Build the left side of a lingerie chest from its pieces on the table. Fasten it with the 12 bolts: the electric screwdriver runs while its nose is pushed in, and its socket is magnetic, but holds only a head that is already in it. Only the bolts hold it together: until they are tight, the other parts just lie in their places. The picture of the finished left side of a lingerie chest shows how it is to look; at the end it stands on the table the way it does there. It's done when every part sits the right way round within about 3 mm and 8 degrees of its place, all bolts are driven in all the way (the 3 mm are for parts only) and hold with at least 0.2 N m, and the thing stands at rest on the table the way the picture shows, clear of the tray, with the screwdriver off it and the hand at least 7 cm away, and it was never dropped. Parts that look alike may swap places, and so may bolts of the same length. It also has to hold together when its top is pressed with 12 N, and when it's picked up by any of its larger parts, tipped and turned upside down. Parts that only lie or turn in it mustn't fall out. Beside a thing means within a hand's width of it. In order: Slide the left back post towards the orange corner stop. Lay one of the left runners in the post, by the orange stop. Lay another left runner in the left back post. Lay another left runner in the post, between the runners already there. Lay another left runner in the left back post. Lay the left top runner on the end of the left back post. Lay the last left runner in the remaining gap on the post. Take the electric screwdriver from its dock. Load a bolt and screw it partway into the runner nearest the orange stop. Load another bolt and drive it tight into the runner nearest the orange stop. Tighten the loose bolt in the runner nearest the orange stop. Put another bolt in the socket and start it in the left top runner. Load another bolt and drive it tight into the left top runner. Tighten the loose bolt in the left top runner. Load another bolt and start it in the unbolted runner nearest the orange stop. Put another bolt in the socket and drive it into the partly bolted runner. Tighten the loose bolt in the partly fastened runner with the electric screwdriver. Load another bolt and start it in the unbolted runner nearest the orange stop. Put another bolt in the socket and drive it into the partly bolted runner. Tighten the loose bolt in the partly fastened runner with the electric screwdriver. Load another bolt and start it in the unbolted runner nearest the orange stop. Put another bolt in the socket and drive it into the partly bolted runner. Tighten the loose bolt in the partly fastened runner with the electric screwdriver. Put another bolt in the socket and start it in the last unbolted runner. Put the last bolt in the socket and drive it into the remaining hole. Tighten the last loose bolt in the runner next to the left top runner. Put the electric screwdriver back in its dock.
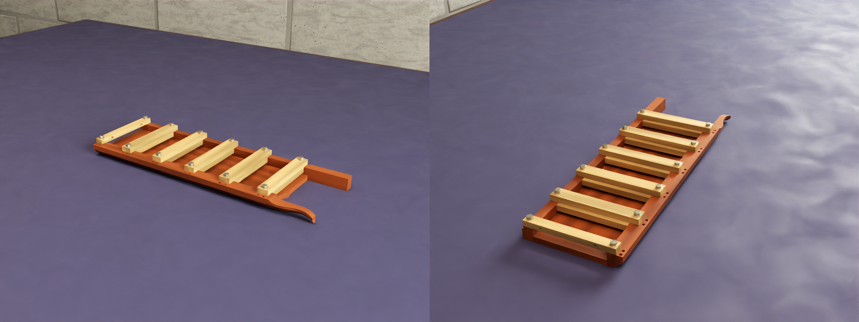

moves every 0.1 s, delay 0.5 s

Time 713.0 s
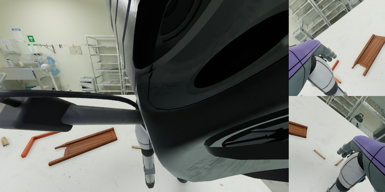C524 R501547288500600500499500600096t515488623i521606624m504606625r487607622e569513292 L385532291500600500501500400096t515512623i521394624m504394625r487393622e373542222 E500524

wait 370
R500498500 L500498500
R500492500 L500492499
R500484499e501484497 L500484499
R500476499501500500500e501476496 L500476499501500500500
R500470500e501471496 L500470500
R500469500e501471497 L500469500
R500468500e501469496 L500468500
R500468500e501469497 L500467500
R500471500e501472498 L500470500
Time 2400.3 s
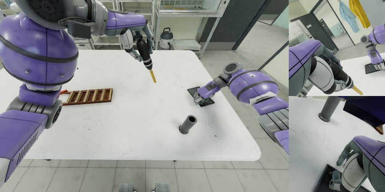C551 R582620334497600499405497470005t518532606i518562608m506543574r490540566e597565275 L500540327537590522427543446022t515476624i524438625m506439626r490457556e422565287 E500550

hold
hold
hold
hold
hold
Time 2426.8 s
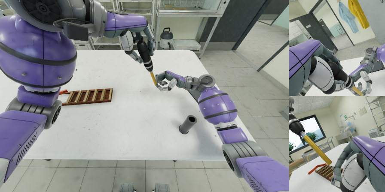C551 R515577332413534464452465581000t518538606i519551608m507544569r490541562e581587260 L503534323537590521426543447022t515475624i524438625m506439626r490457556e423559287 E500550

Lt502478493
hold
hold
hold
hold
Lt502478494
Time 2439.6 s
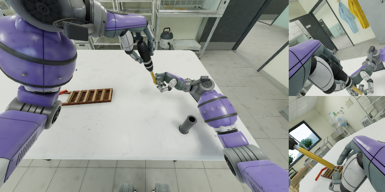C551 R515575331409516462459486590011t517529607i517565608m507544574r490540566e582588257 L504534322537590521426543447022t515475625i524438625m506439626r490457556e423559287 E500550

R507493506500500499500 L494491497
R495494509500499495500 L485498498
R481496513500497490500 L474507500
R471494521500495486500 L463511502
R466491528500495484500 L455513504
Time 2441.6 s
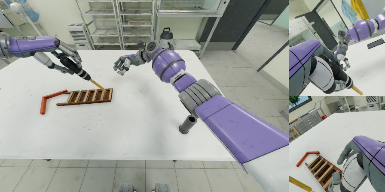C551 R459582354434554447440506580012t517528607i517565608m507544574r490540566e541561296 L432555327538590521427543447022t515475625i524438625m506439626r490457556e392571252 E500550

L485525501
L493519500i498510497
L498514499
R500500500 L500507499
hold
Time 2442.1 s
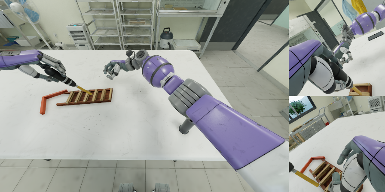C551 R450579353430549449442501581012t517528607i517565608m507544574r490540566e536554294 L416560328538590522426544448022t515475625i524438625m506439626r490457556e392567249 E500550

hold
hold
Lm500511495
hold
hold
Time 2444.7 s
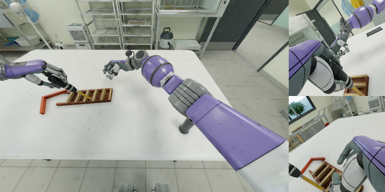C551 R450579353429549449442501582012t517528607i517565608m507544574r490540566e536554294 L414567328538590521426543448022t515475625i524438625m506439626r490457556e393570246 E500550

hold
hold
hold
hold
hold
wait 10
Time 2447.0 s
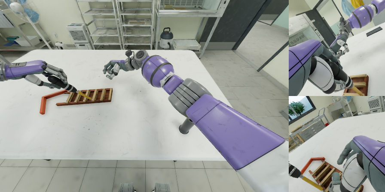C551 R450579353429549449442501582012t517528607i517565608m507544574r490540566e536554294 L413568327538590522426543448022t515475625i524438625m506439626r490457556e393570246 E500550

L500500500t502477493
hold
hold
hold
hold
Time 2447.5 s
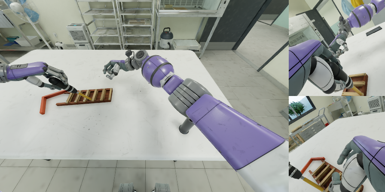C551 R450579353429549449442501582012t517528607i517565608m507544574r490540566e536554294 L413569327538590522426543448022t515475625i524438625m506439626r490457556e394570245 E500550

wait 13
Li498509497
hold
hold
Lt501477493
hold
hold
hold
hold
hold
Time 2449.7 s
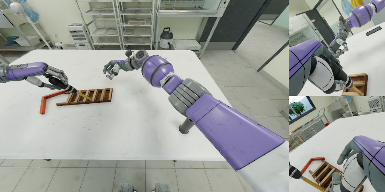C551 R450579353429549449442501582012t517528607i517565608m507544574r490540566e536554294 L413569327538590522426543448022t515475625i523437625m506439626r490457556e394570245 E500550

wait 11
L501499501499499501500
L507496505497500504500
L513494510494500508500
L517493513492500511500
L519493513492500511500
L519494513492500511500
L518496513492500511500
L518497513492500511500
L518497512493500510500
L512498508496499506500
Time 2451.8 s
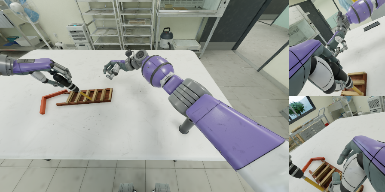C551 R450579353429549449442501582012t517528607i517565608m507544574r490540566e536554294 L418567331526596513422529445022t515475625i523437625m506439626r490457556e392564253 E500550

hold
Lt500477493
hold
hold
hold
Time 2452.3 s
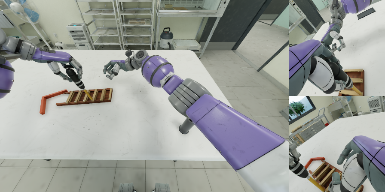C551 R450579353429549449442501582012t517528607i517565608m507544574r490540566e536554294 L427566337508600499419506442022t515475625i523437625m506439626r490457556e396558264 E500550

Lt502477493
hold
hold
hold
hold
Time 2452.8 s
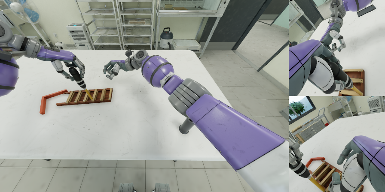C551 R450579353429549449442501582012t517528607i517565608m507544574r490540566e536554294 L427566337507600499419506442022t514475624i523437625m506438626r490457556e396558264 E500550

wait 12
Lt503477493
hold
hold
hold
hold
hold
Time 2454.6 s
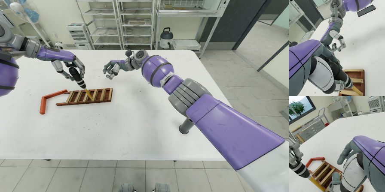C551 R450579353429549449442501582012t517528607i517565608m507544574r490540566e536554294 L427566337508600499419506442022t514475624i523437625m506438626r490457556e396558264 E500550

Lt501478493
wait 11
Lt500478493
hold
L500500500
L500501500i499509497
hold
L500501500
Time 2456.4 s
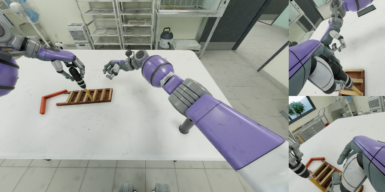C551 R450579353429549449442501582012t517528607i517565608m507544574r490540566e536554294 L427566337508600499419506442022t516475624i523437625m506439626r490457556e396558264 E500550

L499503500
L499504500t502478493
L500503500
hold
L500502500
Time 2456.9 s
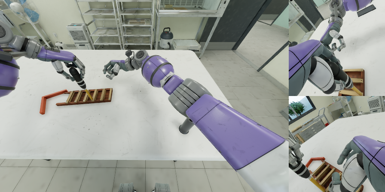C551 R450579353429549449442501582012t517528607i517565608m507544574r490540566e536554294 L427567337508600499419506442022t515475624i524437625m506438626r490457556e396559264 E500550

hold
hold
hold
hold
hold
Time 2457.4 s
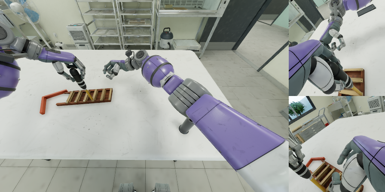C551 R450579353429549449442501582012t517528607i517565608m507544574r490540566e536554294 L427568337508600500419506442022t515475624i524437625m506439626r490457556e395559264 E500550

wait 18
Lt502478493
hold
hold
hold
hold
hold
hold
hold
hold
L500503500
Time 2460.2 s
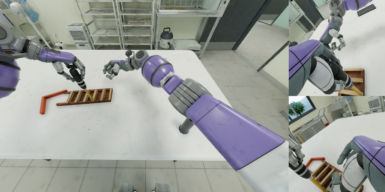C551 R450579353429549449442501582012t517528607i517565608m507544574r490540566e536554294 L427567337508600500419506442022t515475624i524437625m506439625r490457556e395559264 E500550

L500505500
L500506499
L500507499
L500506500
L500506501
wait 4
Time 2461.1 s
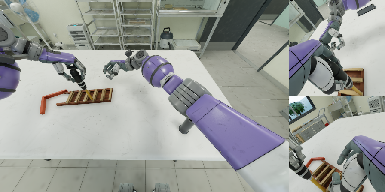C551 R450579353429549449442500582012t517528607i517565608m507544574r490540566e536554294 L427568337508600500419506442021t516475624i524437625m506439625r490457556e395559263 E500550

Lt501478494
hold
hold
hold
hold
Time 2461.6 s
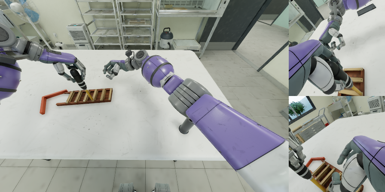C551 R450579353429549449442500582012t517528607i517565608m507544574r490540566e536554294 L427569337508600500419506442021t516475624i524437625m506439625r490457556e395559263 E500550

hold
hold
hold
hold
hold
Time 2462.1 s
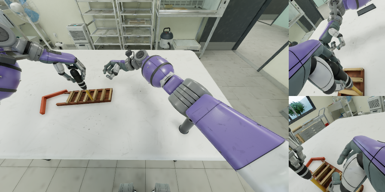C551 R450579353429549449442500582012t517528607i517565608m507544574r490540566e536554294 L427569337508600500419506442022t516475624i524437625m506439625r490457556e395559263 E500550

hold
hold
L500502499
L500500499
L500500499
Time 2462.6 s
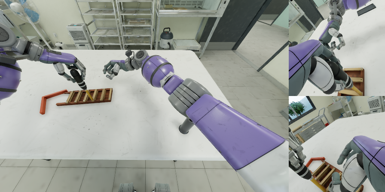C551 R450579353429549449442500582012t517528607i517565608m507544574r490540566e536554294 L427569337508600500419506442022t516475624i524437625m506439625r490457556e395559263 E500550

hold
hold
hold
hold
hold
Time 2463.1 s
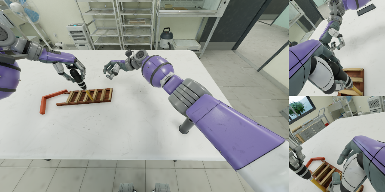C551 R450579353429549449442501582012t517528607i517565608m507544574r490540566e536554294 L427568337508600500419506442022t516475624i524437625m506439625r490457556e395559263 E500550

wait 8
Lt500478494
hold
hold
hold
hold
hold
hold
hold
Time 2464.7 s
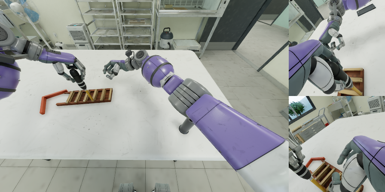C551 R450579353429549449442501582012t517528607i517565608m507544574r490540566e536554294 L427568337508600500419506442022t515475624i524437625m506439625r490457556e395559263 E500550

hold
hold
Lt501478493
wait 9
Lt502478494
hold
hold
hold
hold
hold
hold
hold
hold
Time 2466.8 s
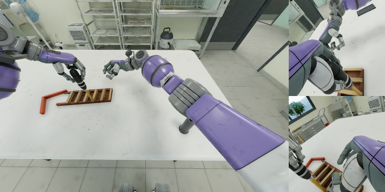C551 R450579353429549449442501582012t517528607i517565608m507544574r490540566e536554294 L427568337508600500419506442022t515475624i524437625m506439625r490457556e395559263 E500550

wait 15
Lt501478494
hold
hold
hold
hold
hold
Lm499511496
hold
hold
hold
hold
hold
hold
hold
Li498510497
hold
hold
hold
hold
hold
Lt500478493
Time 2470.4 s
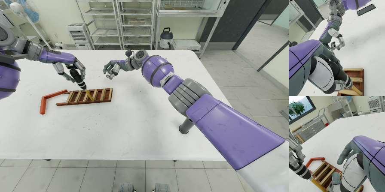C551 R450579353429549449442501582012t517528607i517565608m507544574r490540566e536554294 L427568337508600500419506442022t515475624i524437625m505439626r490457556e395559263 E500550

hold
hold
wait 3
Lt502478494
hold
hold
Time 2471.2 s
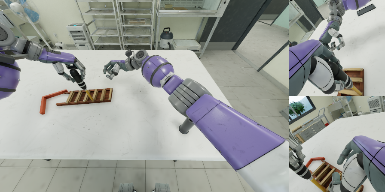C551 R450579353429549449442501582012t517528607i517565608m507544574r490540566e536554294 L427568337508600500419506442021t514475624i523437625m505439626r490457556e395559263 E500550

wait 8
Rt500499500i500501500
R508501501501500499500e509499501 L491502500500500495500
R520503502501501498500 L479502500501501487500
R535506504502501496500 L470503499501501481500
R544509504503501494500e542508500 L468505498501500479500
R550508504504501494500 L469508497502500480500
R552508503504502493500 L470510497502500481500m500512495
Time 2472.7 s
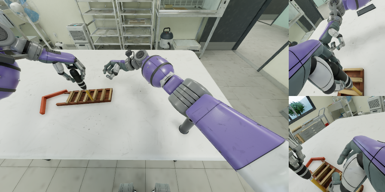C551 R451579353429550450442500582012t517528607i517566608m507544574r490540566e537554294 L426568337510600500419508442022t515475624i523437625m505439626r490457556e395559263 E500550

R555507502504502493500 L478507498501500486500
R555507502504502492500 L490501500
R556506502504501492500 L498496500
R555505501505501492500 L500493500
R554505502505502492500 L499491500
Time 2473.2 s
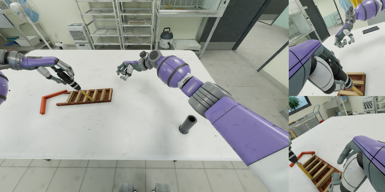C551 R474583355433559455445501583013t517527607i517566608m507544574r490540566e558558293 L412571336543590502427537443022t515475624i523437625m505439626r490457556e394562259 E500550

R555506503505502491500 L500490500500500500500
R555506504505502491500e530492489 L500489499
R555505504505502491500 L500489499
R554504504505502491500 L500494500
R554505503505502491500 L501503500
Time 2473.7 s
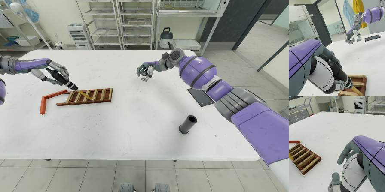C551 R502587356441572463448502586013t517527607i517566608m507544574r490540566e578558288 L409569336548588502429541443022t515475624i523437625m505439626r490457556e394561260 E500550

R554505504505502490500 L500506501
R554505503505502490500 L500503500
R554506503506503490500e521491487
R554507503506503490500
R552506503506502490500
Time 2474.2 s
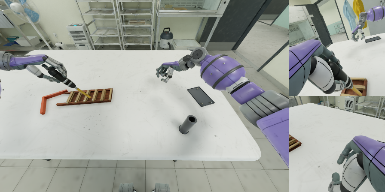C551 R531590359452583472452502588013t517527607i517566608m507544574r490540566e592555282 L409567336548588502429541443022t515475624i523437625m505439626r490457556e394560261 E500550

R552507502506502490500
R553509502506503489500
R553512503507503489500 L500499500
R551514504507503488500
R549516504507503488500e510497491
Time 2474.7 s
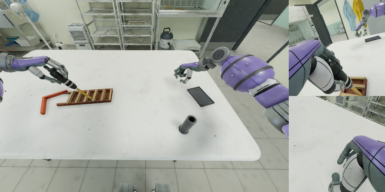C551 R556600362467593482455501589013t517527607i517566608m507544574r490540566e600557277 L407574336548588503429541442022t515475624i523437625m505439626r490457556e392566261 E500550

R541518503507503488500
R531520501506503489500
R520521500505503491500
R510521500504502494500
R504515500502501496500
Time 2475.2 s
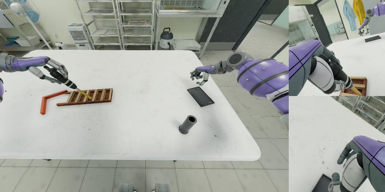C551 R584606364485599495460499592013t517527607i517566608m507544574r490540566e606556272 L407574336548587503429541442022t515475624i523437625m505439626r490457556e392566261 E500550

hold
R500501499
hold
hold
hold
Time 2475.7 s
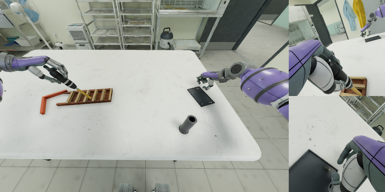C551 R597610363499600503464497593013t517527607i517566608m507544574r490540566e609552266 L410568336548588502429541443022t515475624i523437625m505439626r490457556e394560261 E500550

hold
R500500500
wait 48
Lm500512494
hold
hold
hold
hold
hold
hold
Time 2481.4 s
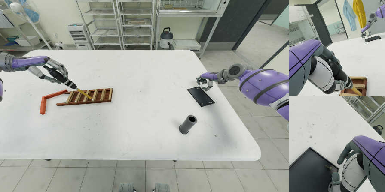C551 R597610363499600503464497593013t517527607i517566608m507544574r490540566e609552266 L410568336548588502429541443022t515475624i523437625m505439626r490457556e394560261 E500550

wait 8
R498502499 L506498499
R495506497501500501500 L516495498
R493509496 L528491496501500500500
R493510495500501501500 L537486493502500501500
R493509496 L544483492503500501500
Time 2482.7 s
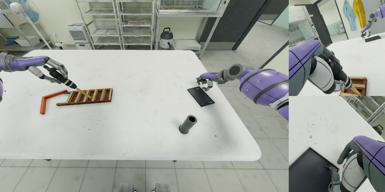C551 R597610363499600503464497593013t517527607i517566608m507544574r490540566e609552266 L410568336548588502429541443022t515475624i523438625m505439625r490457556e394560261 E500550

R497508498 L548482492503499501500
R499507499 L550481494
R500505499 L549482495502499501500
R500506499 L548482496503500501500
R500507499 L548481496504500501500e512505512
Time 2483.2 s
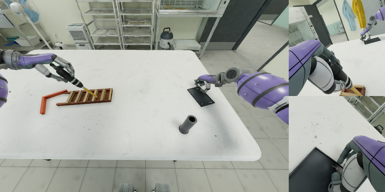C551 R594614361498600504465496594013t517527607i517566608m507544574r490540566e610554264 L424563333547588504428541444022t515475624i523438625m505439625r490457556e395565257 E500550

R500508498 L548480495504499501500
L551480494503499501500t501478494
L551480494503499501500
Ri499501502 L551483494503500501500m500511495
L551484493504500501500
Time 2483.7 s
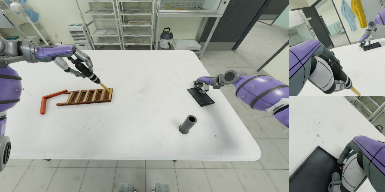C551 R593616361498600504465495594013t517527607i518566607m507544574r490540566e609555265 L450554331544589509428542445022t515475624i523438625m505439625r490457556e400568260 E500550

Ri499502503 L549483492503500501500
L547483492503499501500
L546483494503499501500e527492528
Ri499502503 L541485495
L537486495502500501500
